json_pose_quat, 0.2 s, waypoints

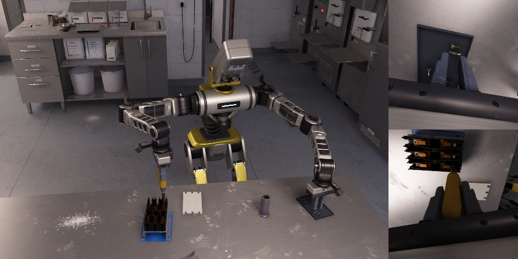R 439 -405 986, 0 0 -100, -100 -2 0, 30. L 594 238 801, 0 0 -100, 5 -100 0, 18. Base. Camera 1615 -610 1864, -84 24 -49, 28 96 0
{"right": {"position": [0.439, -0.405, 0.986], "rotation": [0.003, 0.714, -0.700, 0.000], "gripper": 0.030}, "left": {"position": [0.594, 0.238, 0.801], "rotation": [0.002, 1.000, 0.025, 0.000], "gripper": 0.018}, "base": [0.000, 0.000, 0.000]}

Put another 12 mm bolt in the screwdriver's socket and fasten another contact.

{"right": {"position": [0.439, -0.405, 0.981], "rotation": [0.001, 0.714, -0.700, 0.000], "gripper": 0.000}}
